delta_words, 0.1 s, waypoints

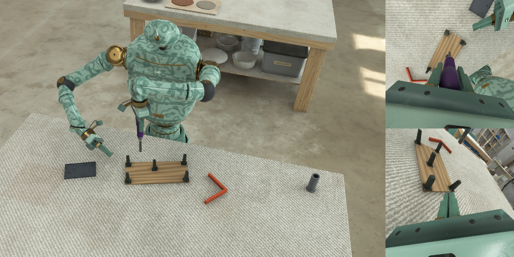R -306 1349 1371, 78 39 -49, -9 -70 -71, 2. L -154 1131 1334, -1 100 0, -39 0 92, 35. Base. Camera 1441, 5 65 76, 100 -7 0

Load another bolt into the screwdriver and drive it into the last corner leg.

R right 66 up 17 away 13 tipaway 6 cw 19 tipright 27 close 2 L right 1 up 1 tipaway 0 close 10 B500499500
